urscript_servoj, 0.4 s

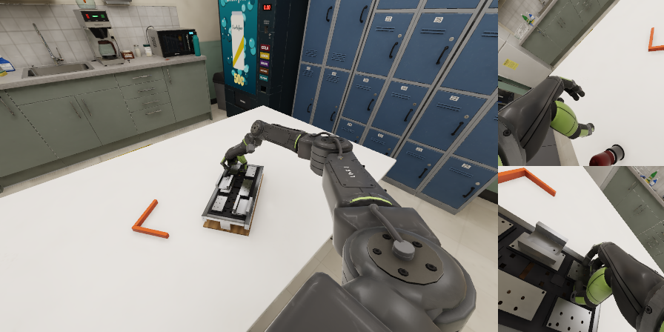R joints 74 53 -83 49 119 -56 -51, 590 -417 58, -5 7 -100, 81 58 0, 18, tips 17 24 107, 18 70 108, 6 45 62, -10 43 56, -21 41 50. L joints 95 75 -78 111 81 -72 28, 480 330 264, 0 0 -100, -98 17 0, 58, tips 15 -10 124, 24 -83 125, 7 -83 125, -10 -41 66, -21 -39 60. Torso joints 369. Base. Head -41 39. Camera 87 -57 588, 58 -51 -63, -66 -75 0
servoj([1.2854, 0.9301, -1.4538, 0.8588, 2.0750, -0.9788, -0.8888]) # right
rq_move(206) # right
set_thumb([0.017, 0.024, 0.107]) # right
set_index([0.018, 0.070, 0.108]) # right
set_middle([0.006, 0.045, 0.062]) # right
set_ring([-0.010, 0.043, 0.056]) # right
set_little([-0.021, 0.041, 0.050]) # right
servoj([1.6647, 1.3014, -1.3651, 1.9386, 1.4082, -1.2620, 0.4895]) # left
rq_move(102) # left
set_thumb([0.015, -0.010, 0.124]) # left
set_index([0.024, -0.083, 0.125]) # left
set_middle([0.007, -0.083, 0.125]) # left
set_ring([-0.010, -0.041, 0.066]) # left
set_little([-0.021, -0.039, 0.060]) # left
set_torso([0.369])
set_base([0.000, 0.000, 0.0000])
set_head([-0.7206, 0.6810])

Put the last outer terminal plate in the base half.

rq_move(192) # right
set_thumb([0.016, 0.020, 0.107]) # right
set_index([0.016, 0.074, 0.107]) # right
set_ring([-0.010, 0.043, 0.055]) # right
set_little([-0.021, 0.041, 0.051]) # right
set_index([0.023, -0.083, 0.126]) # left
set_base([0.000, 0.000, 0.0001])
